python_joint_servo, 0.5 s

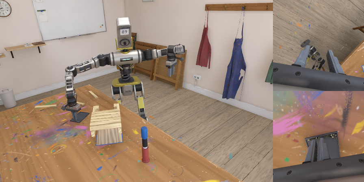R joints 71 69 -90 74 -92 71 -144, 440 -490 35, 0 0 -100, -51 -86 0, 9. L joints 115 71 -97 111 -76 103 -96, 380 332 283, 0 0 -100, 69 -72 0, 46. Torso joints 382. Base. Camera 1863 -213 868, -90 15 -42, 19 98 -6
right.servo_j([1.247, 1.212, -1.572, 1.296, -1.599, 1.246, -2.515])
right.gripper.move(0.009)
left.servo_j([2.007, 1.245, -1.688, 1.931, -1.328, 1.798, -1.671])
left.gripper.move(0.046)
torso.move(0.382)
base.move(0.000, 0.000, 0.000)

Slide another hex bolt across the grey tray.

right.servo_j([1.197, 1.222, -1.587, 1.330, -1.609, 1.182, -2.486])
left.servo_j([2.006, 1.243, -1.689, 1.930, -1.328, 1.797, -1.670])
